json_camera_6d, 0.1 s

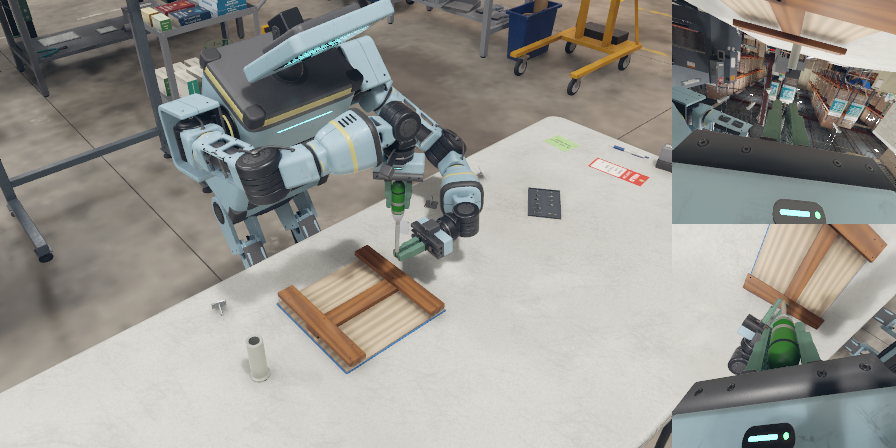R 144 -51 1432, 4 80 60, -99 -6 16, 31. L 159 74 1529, -85 41 -33, 52 50 -70, 9. Base. Camera 1122, -4 -80 -60
{"right": {"position": [0.144, -0.051, 1.432], "rotation": [-0.162, 0.598, -0.785, -0.986, -0.063, 0.155], "gripper": 0.031}, "left": {"position": [0.159, 0.074, 1.529], "rotation": [0.119, 0.764, 0.634, 0.515, 0.499, -0.697], "gripper": 0.009}, "base": [0.000, 0.000, 0.000]}

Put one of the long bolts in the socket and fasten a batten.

{"right": {"position": [0.143, -0.057, 1.427], "rotation": [-0.162, 0.599, -0.784, -0.986, -0.062, 0.157], "gripper": 0.000}, "left": {"position": [0.158, 0.074, 1.529], "rotation": [0.119, 0.764, 0.635, 0.515, 0.499, -0.697], "gripper": 0.006}, "base": [0.000, 0.000, 0.000]}
